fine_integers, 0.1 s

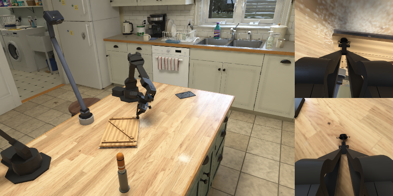R 125 -758 15, 43 50 -75, 76 -65 0, 8. L 324 160 65, -49 -19 -85, 49 -87 -10, 7. Camera 1051 -849 784, -48 76 -44, 86 51 -5
12480,-75760,1485,-24468,-11225,-9145,755,32422,16022,6484,28665,7965,-8448,745

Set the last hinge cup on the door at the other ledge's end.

12469,-75760,1491,-24467,-11218,-9143,327,32225,16239,6444,28310,7567,-7830,320
